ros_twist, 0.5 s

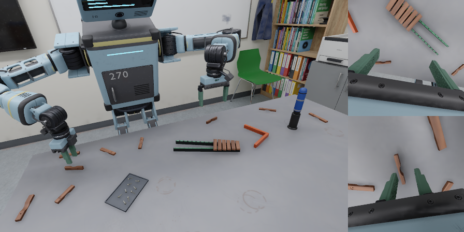R 352 -329 56, -1 0 -100, -94 34 1, 36. L 420 330 222, -1 0 -100, 0 -100 0, 110. Base. Camera 1097 -61 585, -84 25 -49, 32 95 -7

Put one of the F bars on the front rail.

right_twist: {linear: {x: 0.013, y: -0.004, z: -0.019}, angular: {x: 0.00, y: 0.00, z: -0.02}}
right_gripper: {position: 0.036}
left_twist: {linear: {x: 0.000, y: 0.000, z: 0.000}, angular: {x: 0.00, y: 0.00, z: 0.00}}
left_gripper: {position: 0.110}
cmd_vel: {linear: {x: 0.000, y: 0.000}, angular: {z: 0.000}}
